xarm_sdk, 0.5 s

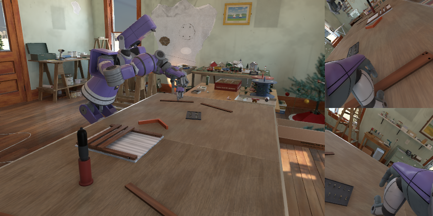R 585 -150 959, 16 7 -98, 99 -2 16, 14, tips 17 26 107, 17 67 108, 6 43 74, -10 40 66. L 427 266 772, 0 0 -100, -31 95 0, 23, tips 16 -20 106, 17 -73 108, 6 -44 74, -10 -40 66. Base. Camera 1010 -1386 1237, -38 88 -29, 91 40 2
right.set_servo_cartesian([584.6, -149.9, 959.3, 170.7, -3.9, 89.6])
right.set_gripper_position(122)
right.move_thumb(17.4, 26.5, 106.6)
right.move_index(17.5, 67.3, 107.5)
right.move_middle(6.4, 43.2, 74.2)
right.move_ring(-9.9, 40.3, 65.9)
left.set_servo_cartesian([427.4, 266.2, 772.4, -179.9, 0.1, -161.6])
left.set_gripper_position(203)
left.move_thumb(16.5, -20.5, 106.1)
left.move_index(16.6, -73.2, 108.1)
left.move_middle(6.3, -43.6, 74.2)
left.move_ring(-10.2, -39.9, 65.5)
base.move(0.0, 0.0, 0.0)

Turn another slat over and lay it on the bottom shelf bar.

right.set_servo_cartesian([584.7, -150.1, 959.0, 170.7, -3.9, 89.6])
right.set_gripper_position(123)
right.move_thumb(17.3, 26.4, 106.6)
right.move_index(17.4, 67.3, 107.5)
right.move_middle(6.4, 43.2, 74.3)
right.move_ring(-10.0, 40.3, 66.0)
left.set_servo_cartesian([426.9, 267.3, 755.5, -179.9, 0.2, -161.6])
left.set_gripper_position(199)
left.move_thumb(16.4, -20.5, 106.1)
left.move_middle(6.3, -43.6, 74.3)
left.move_ring(-10.2, -39.8, 65.5)
base.move(-0.1, -0.1, 0.0)
